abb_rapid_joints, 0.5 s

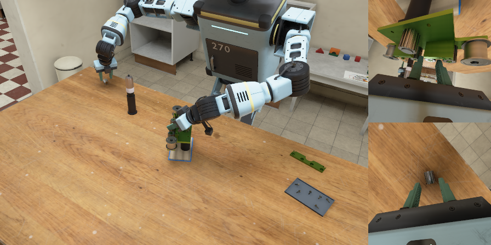R joints 67 89 -70 99 -111 78 -43, 326 -623 52, -17 -31 -93, -87 50 0, 42. L joints 111 22 -106 73 -43 45 113, 568 -15 144, -6 -72 -69, 100 -8 -1, 30. Torso joints 430. Base. Camera 1325 487 861, -68 -41 -61, -53 85 3
T_ROB_R: MoveAbsJ [67.0,88.7,-69.6,99.1,-111.3,78.1,-43.3], vmax, fine, tool0;
T_ROB_R: g_MoveTo 42.4;
T_ROB_L: MoveAbsJ [110.7,21.5,-105.8,73.2,-43.3,44.6,112.9], vmax, fine, tool0;
T_ROB_L: g_MoveTo 30.0;
Set_torso [429.7];
Set_base [0.0,0.0,0.0];

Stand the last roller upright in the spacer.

T_ROB_R: MoveAbsJ [71.9,78.1,-78.2,96.3,-126.2,93.3,-34.1], vmax, fine, tool0;
T_ROB_L: MoveAbsJ [110.5,21.5,-105.8,73.0,-43.2,44.6,112.7], vmax, fine, tool0;
Set_torso [430.7];
